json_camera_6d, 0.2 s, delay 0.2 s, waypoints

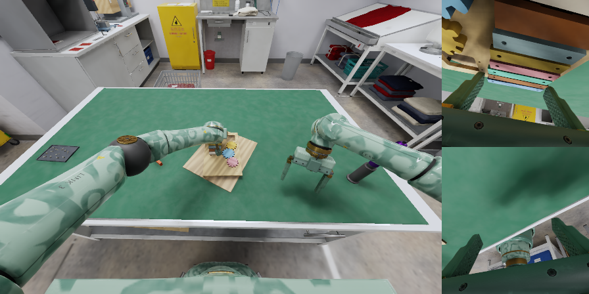R 283 128 528, -19 88 43, 90 33 -28, 107. L -29 -68 760, 0 -7 100, -100 0 0, 91. Base. Head 0 50. Camera 579, 0 -65 -76
{"right": {"position": [0.283, 0.128, 0.528], "rotation": [0.391, -0.333, 0.858, 0.900, 0.332, -0.281], "gripper": 0.107}, "left": {"position": [-0.029, -0.068, 0.760], "rotation": [-0.003, 0.997, 0.074, -1.000, -0.003, -0.003], "gripper": 0.091}, "base": [0.000, 0.000, 0.000], "head": [0.001, 0.867]}

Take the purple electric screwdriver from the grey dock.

{"right": {"position": [0.324, 0.103, 0.528], "rotation": [0.606, -0.455, 0.653, 0.788, 0.459, -0.411], "gripper": 0.108}, "left": {"position": [-0.034, -0.092, 0.725], "rotation": [-0.002, 0.997, 0.075, -1.000, -0.002, -0.003], "gripper": 0.091}, "base": [0.000, 0.000, 0.000], "head": [0.008, 0.866]}
